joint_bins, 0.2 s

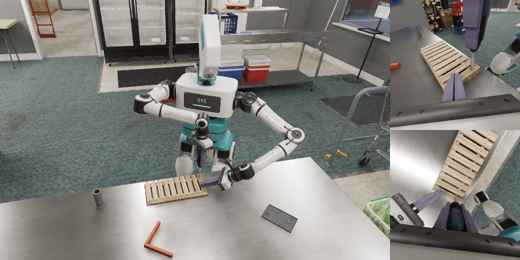R joints 100 4 -98 104 -82 81 139, 333 55 136, 0 0 -100, -64 -77 0, 30. L joints 61 60 -91 105 -52 38 -80, 394 90 42, 0 -82 -57, -100 0 0, 2. Torso joints 324. Base. Camera 1360 302 1035, -80 -22 -55, -28 96 3

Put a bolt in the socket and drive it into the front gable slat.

128 128 128 128 128 128 128 0 127 127 128 127 128 128 127 0 128 128 128 128
